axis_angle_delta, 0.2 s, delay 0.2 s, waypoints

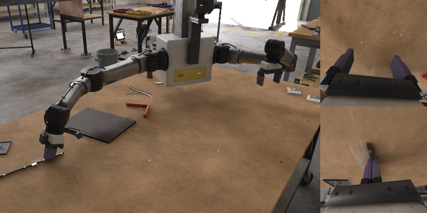R 467 -819 19, 10 -31 -94, 95 31 0, 0. L 453 248 196, 0 0 -100, 0 -100 0, 94. Base. Camera 1528 -790 705, -83 35 -43, 38 93 2

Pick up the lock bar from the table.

right position: -0.1 0.2 1.6; rotation: -0.49 -0.87 -0.10 0.2; gripper: 0.0
left position: -0.1 0.0 0.0
base: 0.0 0.0 0.0
